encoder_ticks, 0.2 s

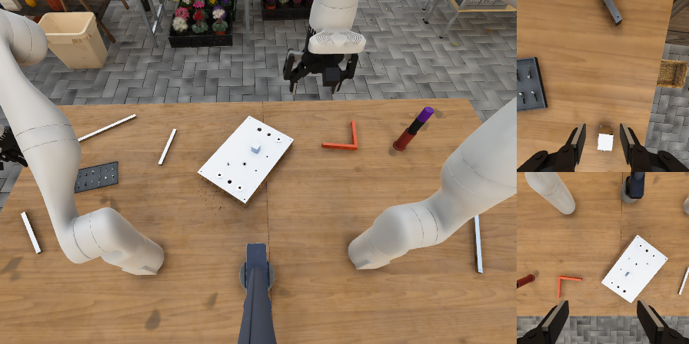R joints 8 6 -29 84 3 91 144, 350 -140 401, 0 0 -100, 0 100 0, 85. L joints -23 57 60 86 -52 67 -94, 378 763 77, 0 0 -100, -12 99 0, 46. Camera -94 -2 808, 49 -1 -87, -2 -100 0
2136,2113,1723,3006,2079,3081,3684,85,1790,2696,2733,3032,1455,2816,973,46

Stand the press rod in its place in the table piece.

2136,2113,1723,3006,2079,3081,3684,85,1791,2705,2728,3000,1457,2828,957,46
